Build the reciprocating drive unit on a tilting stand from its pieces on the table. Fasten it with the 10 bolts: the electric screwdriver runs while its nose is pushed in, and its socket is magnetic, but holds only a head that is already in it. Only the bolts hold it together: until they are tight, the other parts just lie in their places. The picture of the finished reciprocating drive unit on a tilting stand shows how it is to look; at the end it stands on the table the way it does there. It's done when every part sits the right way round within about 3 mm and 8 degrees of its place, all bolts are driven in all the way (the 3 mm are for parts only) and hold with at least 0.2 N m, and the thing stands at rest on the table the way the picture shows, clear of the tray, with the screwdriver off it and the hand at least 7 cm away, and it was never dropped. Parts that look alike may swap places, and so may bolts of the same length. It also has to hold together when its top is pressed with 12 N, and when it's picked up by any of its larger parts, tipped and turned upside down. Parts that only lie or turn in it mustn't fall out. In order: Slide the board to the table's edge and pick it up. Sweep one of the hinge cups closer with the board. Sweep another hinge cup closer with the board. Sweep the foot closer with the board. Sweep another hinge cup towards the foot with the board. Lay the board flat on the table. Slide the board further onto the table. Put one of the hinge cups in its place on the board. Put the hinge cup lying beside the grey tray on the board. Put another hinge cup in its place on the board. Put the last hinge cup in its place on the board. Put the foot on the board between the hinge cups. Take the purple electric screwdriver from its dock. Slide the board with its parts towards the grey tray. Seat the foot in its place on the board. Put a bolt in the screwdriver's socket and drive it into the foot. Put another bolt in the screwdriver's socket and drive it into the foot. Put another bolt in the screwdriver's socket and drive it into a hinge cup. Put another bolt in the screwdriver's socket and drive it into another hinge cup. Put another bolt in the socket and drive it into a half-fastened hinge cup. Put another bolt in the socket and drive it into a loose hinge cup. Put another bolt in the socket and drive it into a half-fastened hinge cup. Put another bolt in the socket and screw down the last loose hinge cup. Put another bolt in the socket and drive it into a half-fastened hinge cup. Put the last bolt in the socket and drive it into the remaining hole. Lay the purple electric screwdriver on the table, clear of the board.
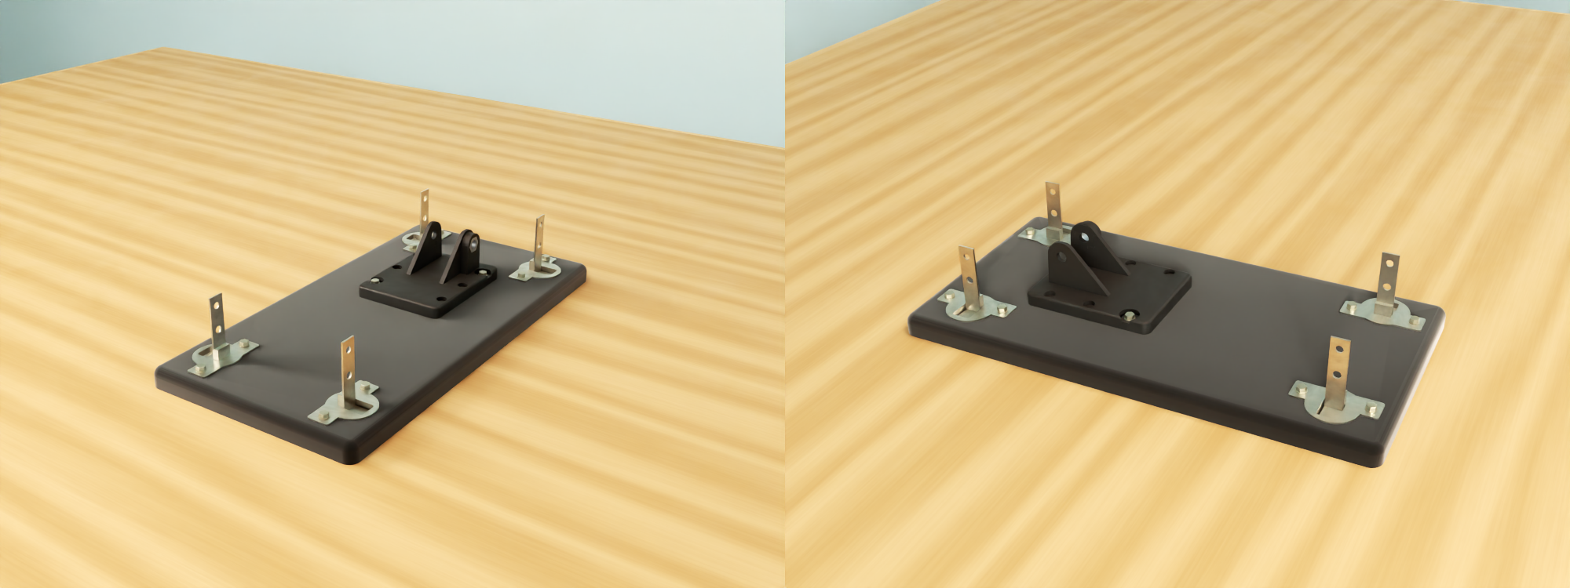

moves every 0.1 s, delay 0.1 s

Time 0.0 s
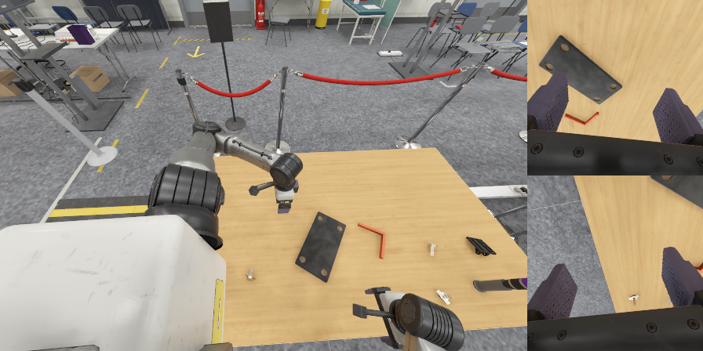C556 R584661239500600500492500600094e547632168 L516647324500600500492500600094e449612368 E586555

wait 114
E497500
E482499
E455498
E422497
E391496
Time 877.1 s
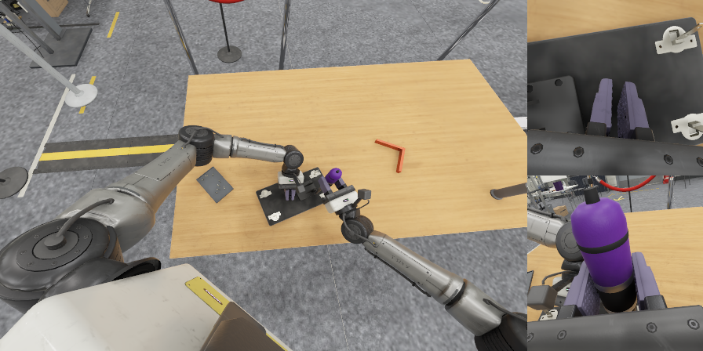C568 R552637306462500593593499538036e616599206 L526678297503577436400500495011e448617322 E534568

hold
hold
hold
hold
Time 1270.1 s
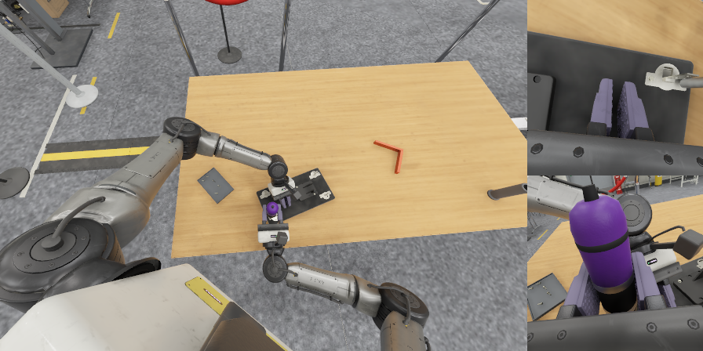C569 R506647281497498600600499503036e586638210 L523683289524577441408500462010e438615326 E534568

R500491500
R500493500
hold
hold
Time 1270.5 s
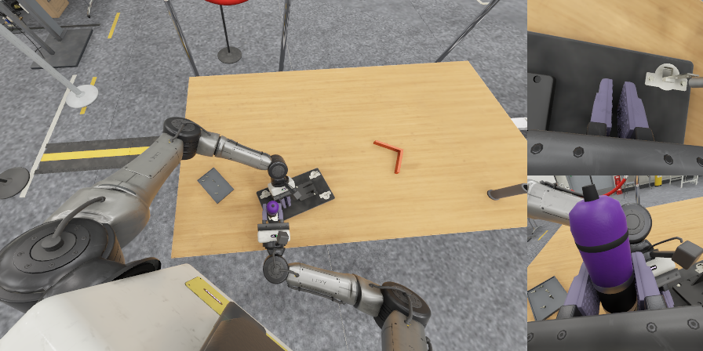C569 R506643281497498600600499503036e586637210 L523683289524577441408500462010e438615326 E534568

hold
hold
hold
hold
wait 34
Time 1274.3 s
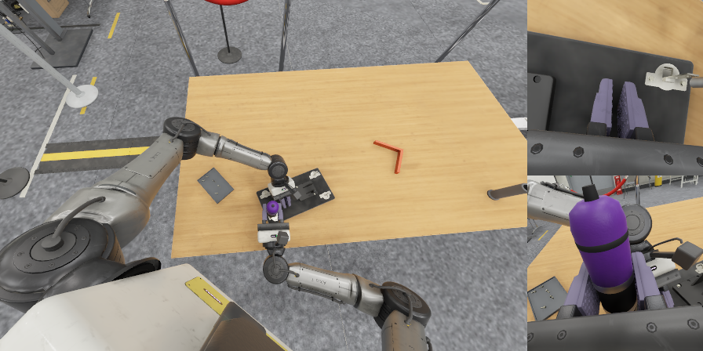C569 R506643281497498600600499503036e586637210 L523683289524577441408500462010e438615326 E534568

hold
hold
hold
hold
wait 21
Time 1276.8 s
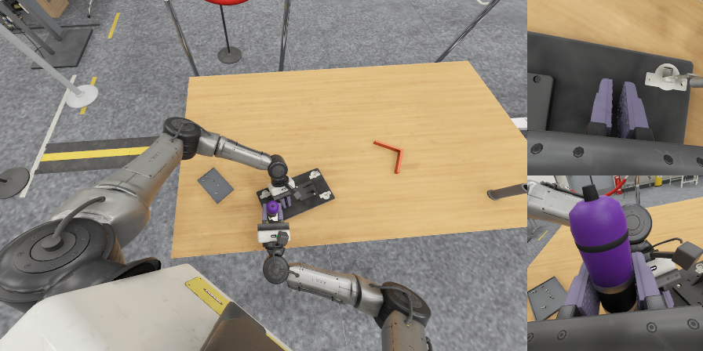C569 R506643281497498600600499503036e586637210 L523683289524577441408500462010e438615326 E534568

hold
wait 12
R500497500
R500493500
R500486500
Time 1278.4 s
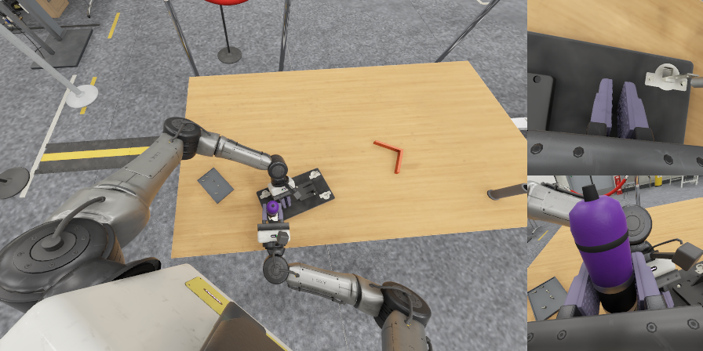C569 R506642281497498600600499503036e586637211 L523683289524577441408500462010e438615326 E534568

R499480501
R499478501e502494509
R500478500
R501484500
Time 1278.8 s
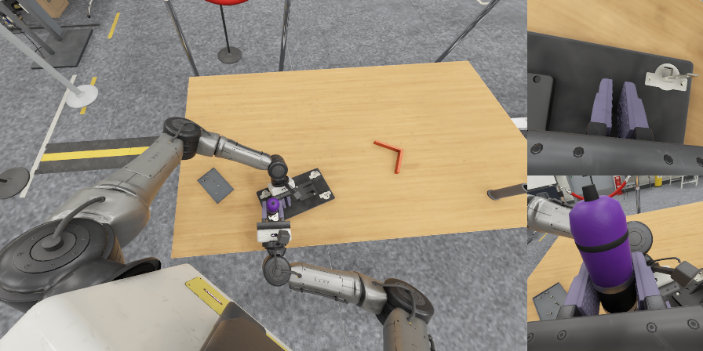C569 R506633281497498600600499503036e587635213 L523683289524577441408500462010e438615326 E534568

R500491500
hold
hold
L499502499
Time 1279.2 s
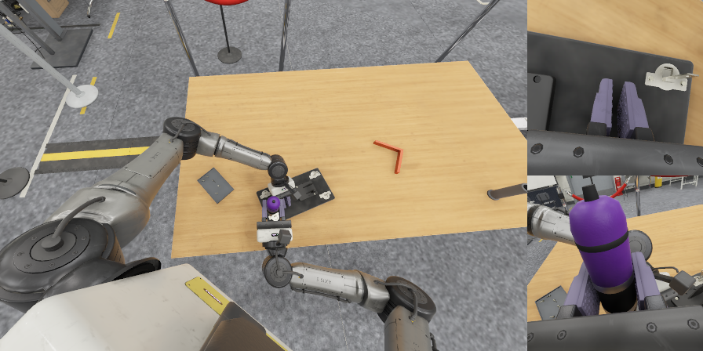C569 R506631281497498600600499503036e587634214 L523683289524577441408500462010e438615326 E534568

L499500499
L499493499
L500484500500500500503
L500478503501502499500
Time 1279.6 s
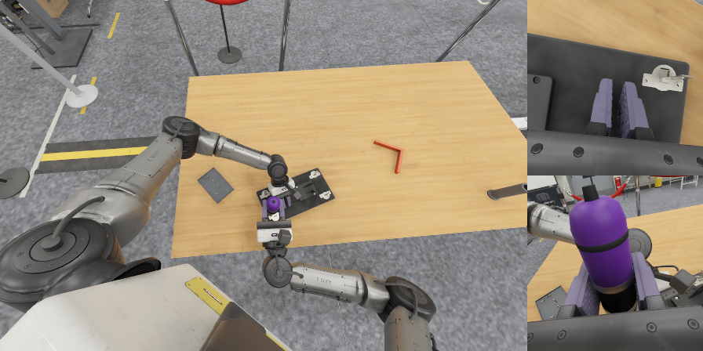C569 R506631281497498600600499503036e587634214 L523679289524577441408500462011e437613327 E534568

L500474507503505497500
L497474514506511494500
R500499501 L494477522510517490503
R503498505500499500500 L490482528514524487495
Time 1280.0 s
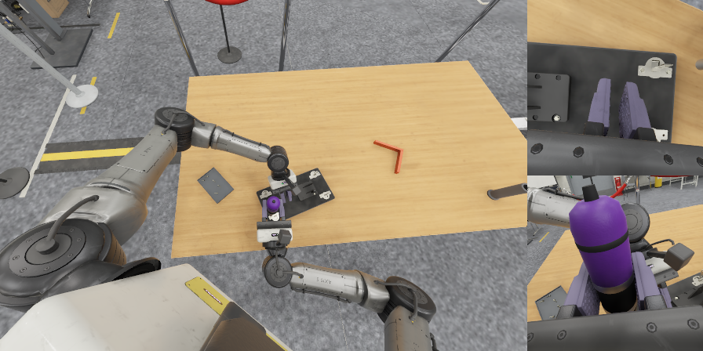C569 R506631281497498600600499503036e587634214 L522669295523580444403511477014e435606330 E534568

R507496510500497500500 L488487532516529485500e490481508
R514492517500494500500 L485491531516531485500
R520488525500491500500 L481493529516532485500
R524486531500489500500e532460506 L477495524516534486500
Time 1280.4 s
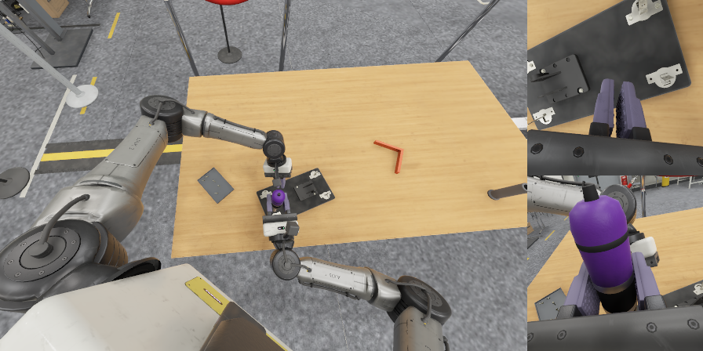C569 R511629287490498600600499510036e592630215 L516665306519587454407531520008e431601333 E534568

R527485534500487500500 L474497521516534488500
R529485535500487500500 L470500517516535490500
R529485534500487500500 L466503512515535490500
R526485531500488500500 L461506507514535492500e471489498
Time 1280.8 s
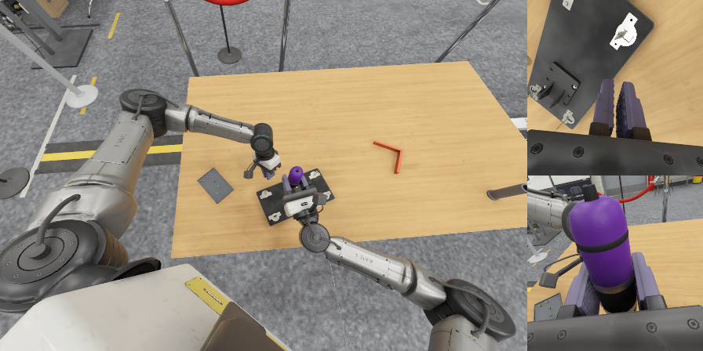C569 R521625305469498595595499531036e605613218 L500668317515594468442534574008e416598333 E534568

R524487529500490500500 L458507504514536493500
R519490524499492500500 L456508501513536494500
R513494516499494500500 L452510498512535496500
R507497508 L451512494512533497500
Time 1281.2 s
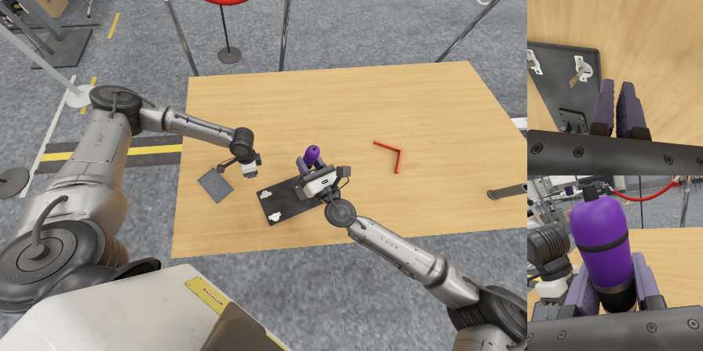C569 R532617313458499591591500542036e610603216 L483668316510598481493520598008e404591330 E534568

L452513491511532498500
L455515489509530499500
L459516488508527500500e475494488
L465518490507521500500
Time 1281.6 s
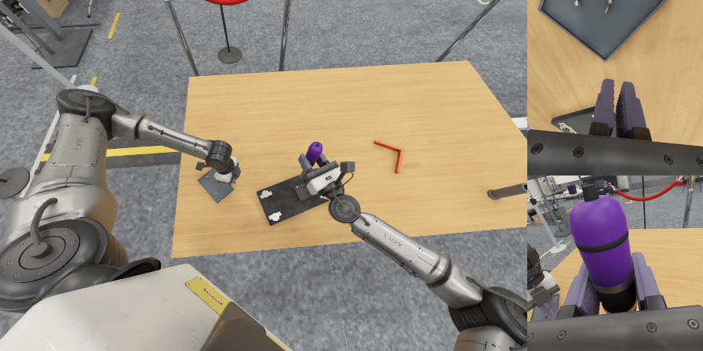C569 R533617314457499590590500543036e610603215 L465673313507599491533506594008e393589326 E534568

L473519492505516500500
L482519494503510501500
L492517498502504501500
L497514500501501500500
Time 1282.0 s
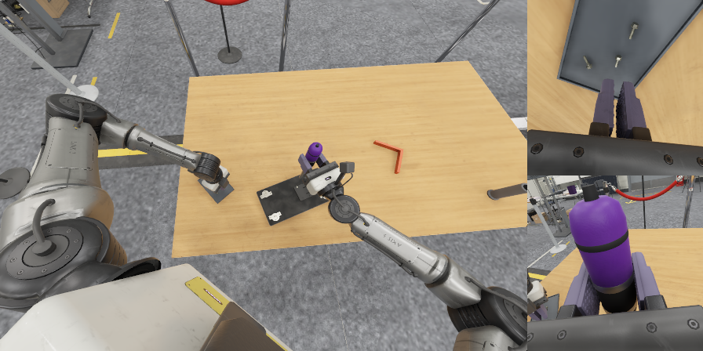C569 R530621315457499590590500543036e609607218 L453686311505600497551500586008e384594322 E534568

L500509501
L500504500
hold
hold
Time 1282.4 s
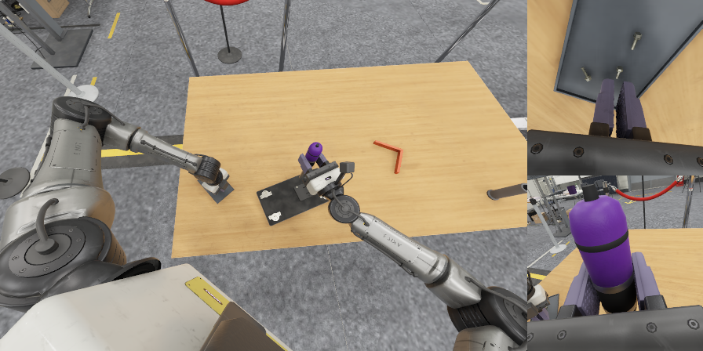C569 R530621315457499590590500543036e609607218 L452688311505600497551500586008e385595322 E534568

L500500501
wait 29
L500502500
L501503500
L501505499500501500500
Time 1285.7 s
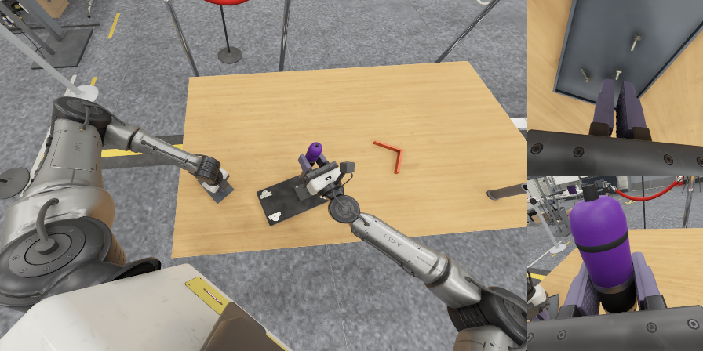C569 R530621315457499590590500543036e609607218 L452689311505600497551500586008e385595322 E534568

L501505499
L500505500
L500505500
L500504500
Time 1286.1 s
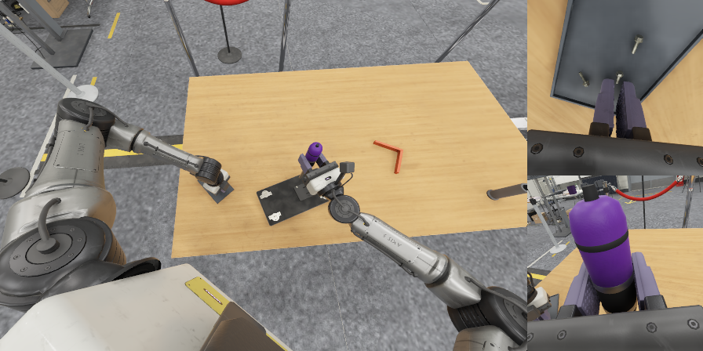C569 R530621315457499590590500543036e609607218 L453691310505600497552500585008e386597323 E534568

L500503500
L500503500
L501503500
L500500500
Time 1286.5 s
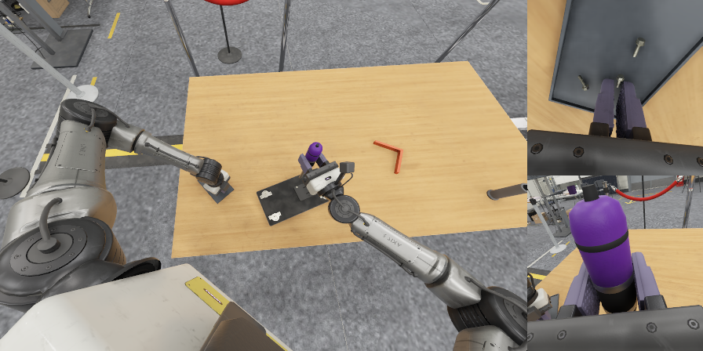C569 R530621315457499590590500543036e609607218 L453692310505600497552500585008e387597323 E534568

hold
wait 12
L501500500500500500492
hold
hold
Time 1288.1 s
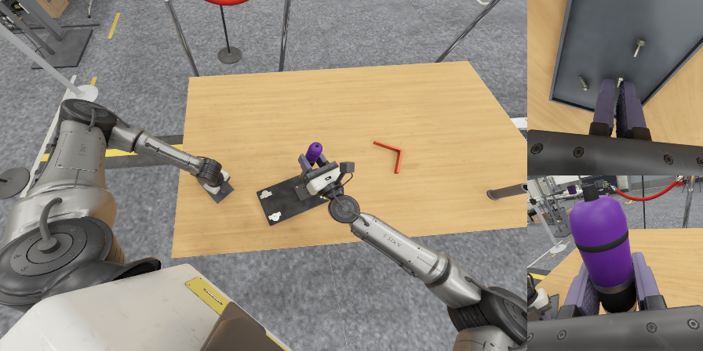C569 R530621315457499590590500543036e609607218 L453692310505600497552500585008e386597323 E534568

hold
L500500501
hold
hold
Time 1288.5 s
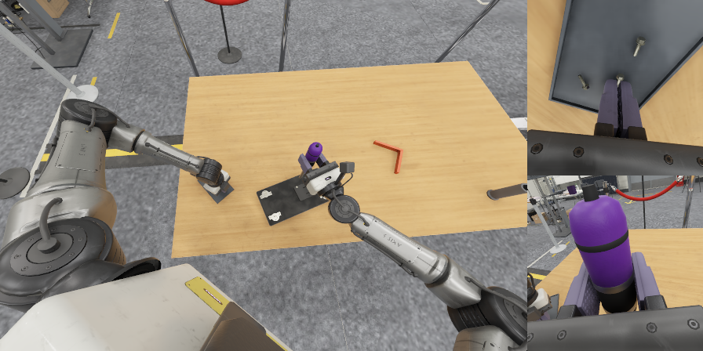C569 R530621315457499590590500543036e609607218 L453692310505600497552500585002e386597323 E534568

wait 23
L500499500
L500498500
L500493501
L500487501
L502483504501501500500
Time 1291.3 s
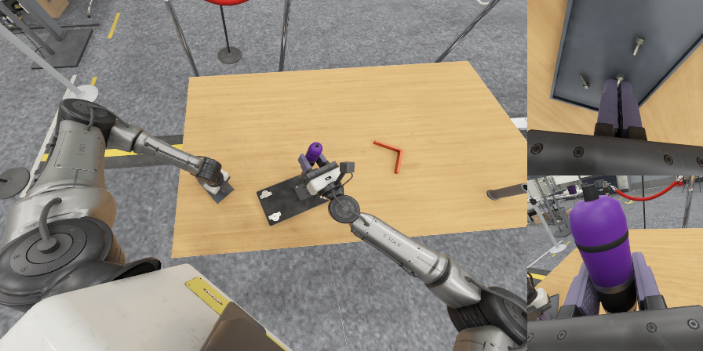C569 R530621315457499590590500543036e609607218 L453691310505600497552500585002e386596322 E534568

L505481509504503499500
L512484519510506496500
L519491528517509493500
L526495535522512491500
